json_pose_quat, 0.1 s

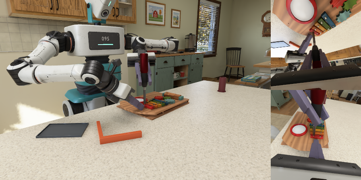R 526 -85 40, 2 77 -64, 100 -2 1, 0. L 526 -57 141, 66 -47 -58, 59 81 1, 29. Base. Camera 1026 -544 283, -73 63 -25, 66 75 -2
{"right": {"position": [0.526, -0.085, 0.040], "rotation": [0.296, -0.646, -0.634, -0.306], "gripper": 0.000}, "left": {"position": [0.526, -0.057, 0.141], "rotation": [0.435, 0.276, 0.846, -0.137], "gripper": 0.029}, "base": [0.000, 0.000, 0.000]}

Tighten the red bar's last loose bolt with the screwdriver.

{"right": {"position": [0.526, -0.086, 0.037], "rotation": [0.295, -0.647, -0.634, -0.303], "gripper": 0.004}, "left": {"position": [0.526, -0.058, 0.136], "rotation": [0.434, 0.275, 0.846, -0.140], "gripper": 0.000}}
